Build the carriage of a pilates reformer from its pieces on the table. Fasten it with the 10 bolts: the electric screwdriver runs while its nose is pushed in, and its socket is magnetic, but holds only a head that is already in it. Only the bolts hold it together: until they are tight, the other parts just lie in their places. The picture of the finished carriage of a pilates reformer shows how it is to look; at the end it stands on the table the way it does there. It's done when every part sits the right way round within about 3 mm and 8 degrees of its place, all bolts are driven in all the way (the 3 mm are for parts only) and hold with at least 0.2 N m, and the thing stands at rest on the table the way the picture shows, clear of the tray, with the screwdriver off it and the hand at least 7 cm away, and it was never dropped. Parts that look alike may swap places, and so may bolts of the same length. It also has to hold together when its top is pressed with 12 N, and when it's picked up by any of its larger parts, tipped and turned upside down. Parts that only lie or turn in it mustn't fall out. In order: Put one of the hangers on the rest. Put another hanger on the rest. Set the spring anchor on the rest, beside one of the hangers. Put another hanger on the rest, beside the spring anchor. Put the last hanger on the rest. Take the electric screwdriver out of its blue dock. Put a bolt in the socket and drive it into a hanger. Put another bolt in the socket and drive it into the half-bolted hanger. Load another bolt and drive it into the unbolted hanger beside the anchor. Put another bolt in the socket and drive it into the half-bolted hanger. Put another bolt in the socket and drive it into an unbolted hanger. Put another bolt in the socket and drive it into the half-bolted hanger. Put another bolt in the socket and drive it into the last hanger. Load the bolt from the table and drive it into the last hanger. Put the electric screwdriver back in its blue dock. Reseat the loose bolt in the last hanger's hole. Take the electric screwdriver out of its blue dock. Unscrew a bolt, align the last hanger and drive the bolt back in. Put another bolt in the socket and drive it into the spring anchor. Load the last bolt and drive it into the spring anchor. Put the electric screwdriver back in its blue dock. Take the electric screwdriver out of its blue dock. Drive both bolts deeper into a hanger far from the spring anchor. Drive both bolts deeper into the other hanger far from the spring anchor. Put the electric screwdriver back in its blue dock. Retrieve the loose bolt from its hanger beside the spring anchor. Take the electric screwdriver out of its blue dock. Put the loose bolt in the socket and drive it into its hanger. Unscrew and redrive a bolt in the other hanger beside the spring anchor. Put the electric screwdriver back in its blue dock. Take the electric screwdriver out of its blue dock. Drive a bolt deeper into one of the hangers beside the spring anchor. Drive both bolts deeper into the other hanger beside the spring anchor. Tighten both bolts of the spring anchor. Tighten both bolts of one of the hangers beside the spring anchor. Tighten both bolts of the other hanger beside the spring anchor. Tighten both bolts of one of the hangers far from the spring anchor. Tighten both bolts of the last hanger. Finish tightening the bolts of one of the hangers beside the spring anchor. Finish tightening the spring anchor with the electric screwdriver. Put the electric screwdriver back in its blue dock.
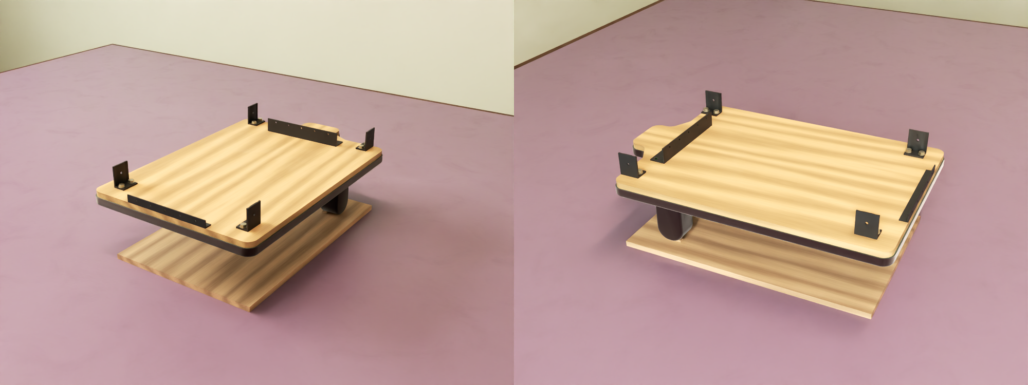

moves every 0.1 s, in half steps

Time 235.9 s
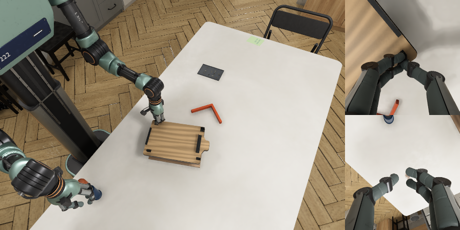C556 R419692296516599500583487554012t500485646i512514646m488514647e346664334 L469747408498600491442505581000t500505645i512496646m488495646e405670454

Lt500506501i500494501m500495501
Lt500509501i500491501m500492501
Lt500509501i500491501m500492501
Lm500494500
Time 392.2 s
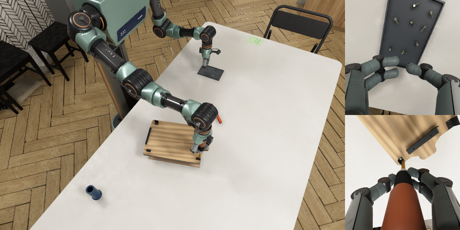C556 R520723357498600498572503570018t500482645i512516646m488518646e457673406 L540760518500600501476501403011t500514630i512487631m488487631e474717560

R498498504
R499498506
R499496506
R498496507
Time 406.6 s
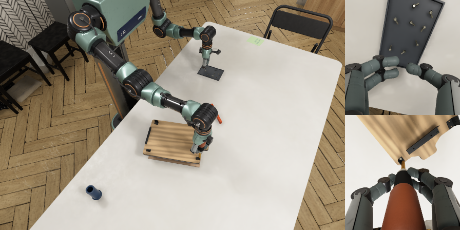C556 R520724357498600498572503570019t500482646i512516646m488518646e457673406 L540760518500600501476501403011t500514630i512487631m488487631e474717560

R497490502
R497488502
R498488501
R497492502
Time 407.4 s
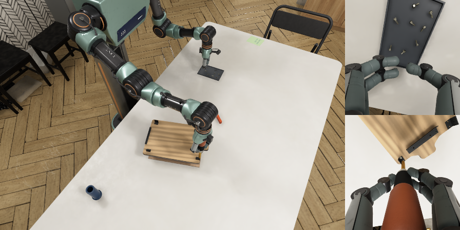C556 R520721357498600498572503570019t500482645i512516646m488518646e457673406 L540760518500600501476501403011t500514630i512487631m488487631e474717560

R497490502
R497488502
hold
hold
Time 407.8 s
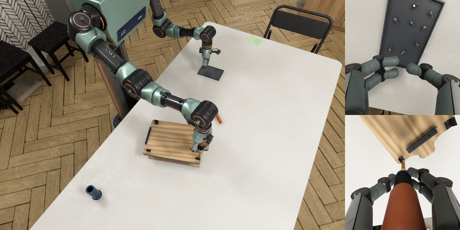C556 R520720357499600498572503570019t500482645i512516646m488518646e457673406 L540760518500600501476501403011t500514630i512487631m488487631e474717560

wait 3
R498492501
R498482501
R497472502
R497466502
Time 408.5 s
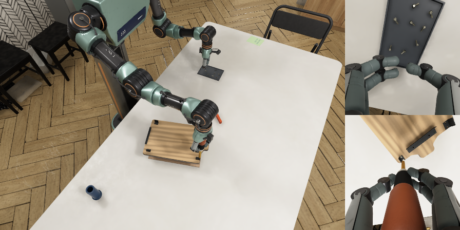C556 R520718357499600498572503570019t500482645i512516646m488518646e457673406 L540760518500600501476501403011t500514630i512487631m488487631e474717560

R497472502
R497482502
hold
hold
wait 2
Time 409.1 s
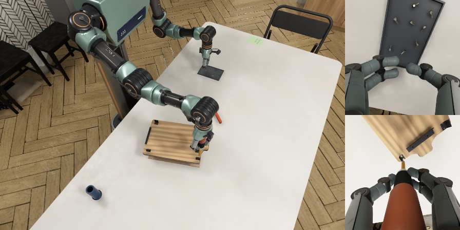C556 R520715357498600498572503570019t500482645i512516646m488518646e457672406 L540760518500600501476501403011t500514630i512487631m488487631e474717560

hold
hold
hold
hold
hold
hold
hold
hold
hold
hold
hold
hold
hold
hold
hold
hold
hold
hold
hold
hold
hold
hold
hold
hold
hold
hold
hold
hold
hold
hold
Rm500474488
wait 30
L498502501
L498512501
L497524502500498500500
L497538502
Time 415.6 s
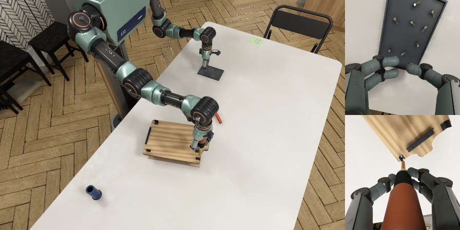C556 R520715357499600498572503570019t500482645i512516646m488518646e457672406 L540763518500600501476501403011t500514630i512487631m488487631e473718560

L498542501502498499500
L498536501
L496526501
L497518502
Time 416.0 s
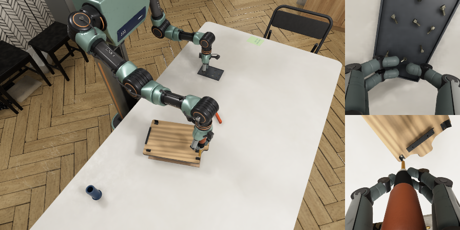C556 R520715357499600498572503570019t500482645i512516646m488518646e457672406 L540771518500600502477502403011t500514630i512487631m488487631e471718559

L497512502
L498506501
L498504501
hold
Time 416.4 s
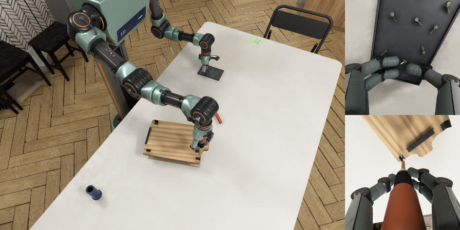C556 R519715357499600498572503570019t500482645i512516646m488518646e457672406 L540772518500600502477502403010t500514629i512487631m488487631e471718559

hold
Lt500495500i500505500m500505500
hold
Lt500495500i500505500m500505500
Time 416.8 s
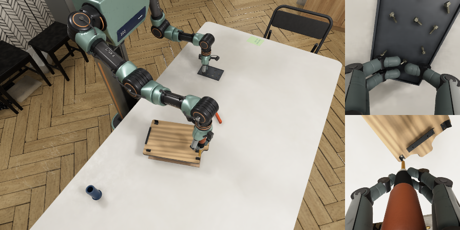C556 R519715357499600498572503570019t500482645i512516646m488518646e458672406 L540772518500600502477502403004t500511629i512490631m488490630e471718559

Lt500496500i500505500m500505500
Rt500533482 Li500505500m500505500
Lt500497500
Lt500500499i500501500m500501500
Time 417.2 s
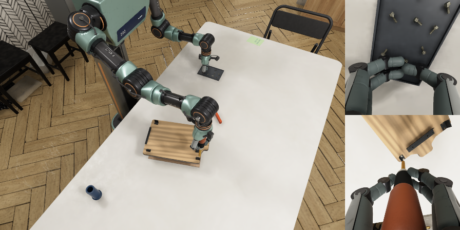C556 R519715357499600498572503570019t500482645i512516646m488518646e458672406 L540773518500600502477502403000t500507629i512495630m488495630e471718559

Lt500498499i500502499m500502499
Lt500496497i500503498m500503498
L497498502t500496498
L498492501t500498499i500501499m500501499
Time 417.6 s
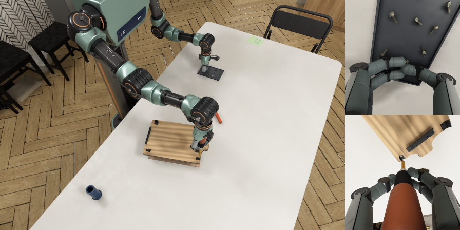C556 R520715357499600498572503570019t500482645i512516646m488518646e458672406 L540773518500600502477502403000t500506628i512496629m488497629e471718559

L498486501i500501500m500501500
L498480501
L500474503
L500468503
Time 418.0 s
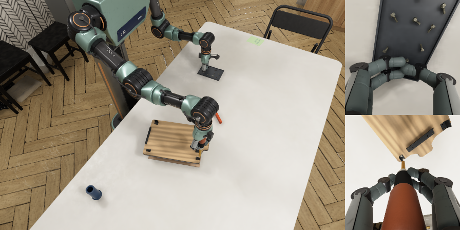C556 R520715357499600498572503570019t500482645i512516646m488518646e457672406 L539769519500600502477502403000t500506628i512496630m488496630e471718560

L498468501
L497474500
L498484501
hold
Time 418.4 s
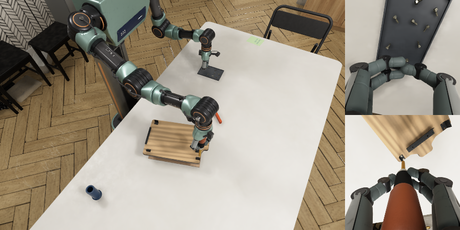C556 R520715357498600498572503570019t500482645i512516646m488518646e457672406 L540764518500600502477502403000t500506628i512496630m488496630e472718560

hold
L498498501
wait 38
R498490501 L498492501
R498478501e503476498 L498480501e503484498
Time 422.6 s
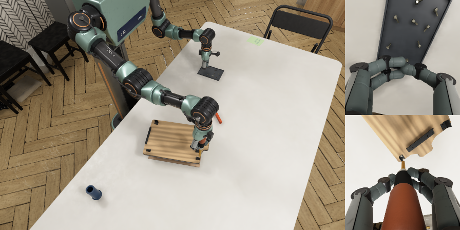C556 R520715357498600498572503570019t500482645i512516646m488518646e458672406 L539764519500600502477502403000t500506628i512496630m488496630e472718560

R497464502e502462499 L498466501e503466498
R497450502e502448499 L498454501e502452499
R495444504e502440499 L497446502e502444499
R497434502e503430500 L497438502e503436498
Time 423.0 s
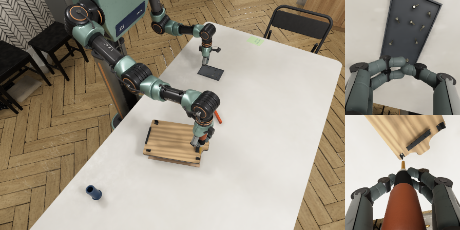C556 R520706357498600498572503570019t500482645i512516646m488518646e458663406 L539755519500600502477502403000t500506628i512496630m488496630e472709560

R497428502e503424500 L498432501e503426498
R498422504e500416500 L500426500e502416496
R498422504e498412501 L498426501e500406497
R497426502e497410502 L498428501e498400497
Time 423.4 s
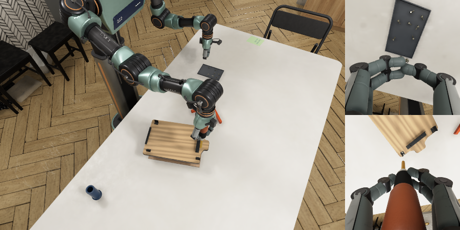C556 R520691357498600498572503570019t500482645i512516646m488518646e459651405 L539741518500600502477502403000t500506628i512496630m488496630e473699560

R495432504e494410505 L498434501e496396498
R494442505e492418506 L498444501e495396496
R495450504e492424506 L498452501e493400498
R495464504e490436507 L500464503e492410496
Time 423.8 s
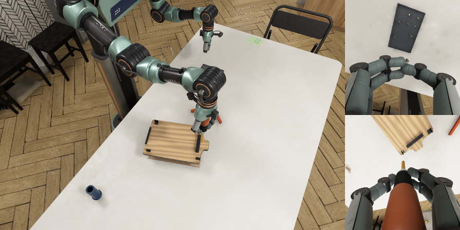C556 R520679357498600498572503570019t500482645i512516646m488518646e459640405 L539729518500600502477502403000t500506628i512496630m488496630e473689560

R495478504e492452506 L498480501e492428496
Re492468506 L498492501e493448498
Rm500474487
hold
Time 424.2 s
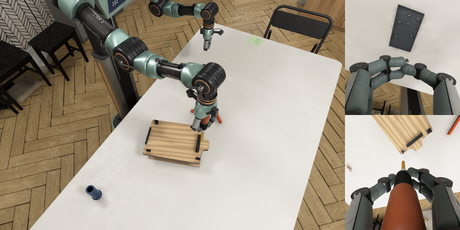C556 R520677357498600498572503570019t500482645i512516646m488518646e458634406 L540727519500600502477502403000t500506628i512496630m488496630e472681560

hold
R498494504
hold
hold
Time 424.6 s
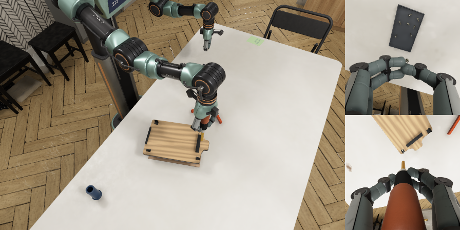C556 R520677357499600498572503570019t500482645i512516646m488518646e458635406 L540727518500600502477502403000t500506628i512496630m488496630e472681560

hold
hold
hold
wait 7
R499500508502498499500 L499500496497502502500
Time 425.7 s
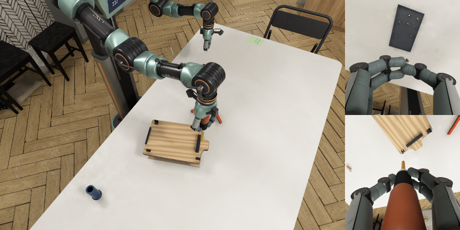C556 R520677357499600498572503570019t500482645i512516646m488518646e458635406 L539727518500600502477502403000t500506628i512496630m488496630e472681560

R503508518504492495500 L499504486494508502500
R509522536507484492500 L502514466488516504500
R514534552510478487500 L504522445482524509500
R518544571514472482500 L507528428476532511500
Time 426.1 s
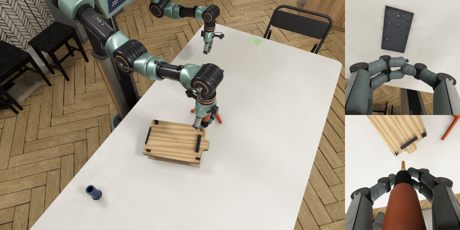C556 R522682363504600502565496576019t500482645i512516646m488518646e456640408 L540730512496600494467493406000t500506628i512496630m488496630e474681557

R520554587516466478500 L509534414470538510500
R515554598518462477500 L507534405466538508500
R509550600518462474500 L504528405462538506500
R502542600519464471500 L500520406462536503500
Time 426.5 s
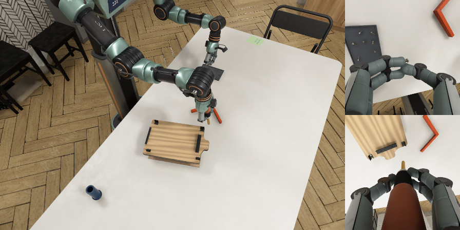C556 R526694382517597517541477588018t500482645i512516646m488518646e450654416 L542737492485596474445471422000t500506628i512496630m488496630e481679548

R493536605519466471500 L499514404461532501500
R488526608519466471500 L497508402460530500500
R488520608519466471500 L496504404460528500500
R489518600517472473500 L493500403460528497500
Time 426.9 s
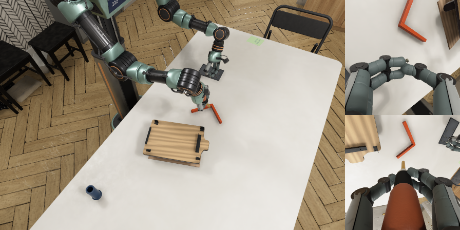C556 R525700405530589535512460591018t500482645i512516646m488518646e441666425 L541739471476585454430452447000t500506628i512496630m488496630e487676539

R495516584513478478500 L491494404459524495500t500498499i500502499
R499520563509486486500 L491490400458520491500m500502499
R506524542505492494500 L490486398458518491500t500497499
R509522526503496498500 L490484406463516490500t500497498i500503498m500503498
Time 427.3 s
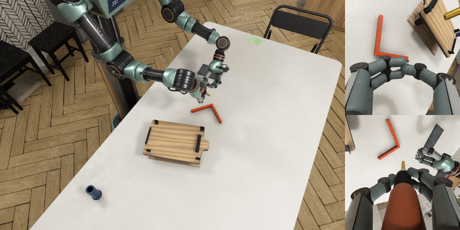C556 R526705418536582544497453588018t500482645i512516646m488518646e437671433 L539738450471571436422444474000t500505628i512496630m488497630e493672530

R508514514 L493484420467512489500i500503499e533462458
R502504506 L494486445476506491500t500497498
R498498504 L494488462482504493500m500503499
L494492482492502496500
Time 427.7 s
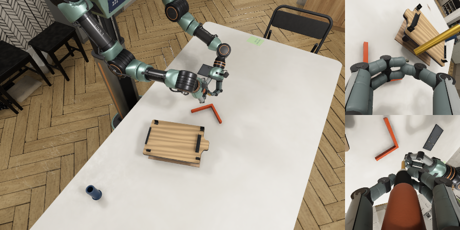C556 R527707420535582545496453588018t500482645i512516646m488518646e437670434 L538735436470560426417445489000t500505628i512497630m488497629e497666523

Lt500496498
L498494501
Lt500497498
Lm500502499
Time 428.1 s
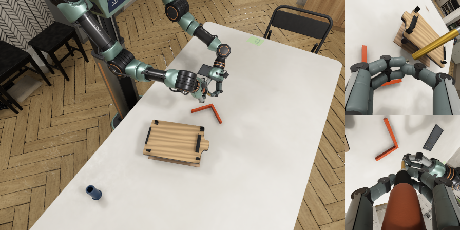C556 R527707420535582545496453588018t500482645i512516646m488518646e437670434 L538735435470559425417446490000t500505629i512497630m488497630e498666522

hold
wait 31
R500498503
R502502506
R502502506
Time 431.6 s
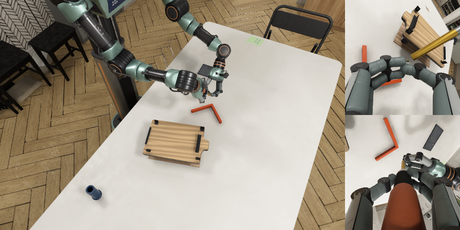C556 R527708421535582545497453588018t500482645i512516646m488518646e437670434 L538735435470559425417446490000t500505629i512497630m488497630e498666523

R501502504
R500500503
R499502506
hold
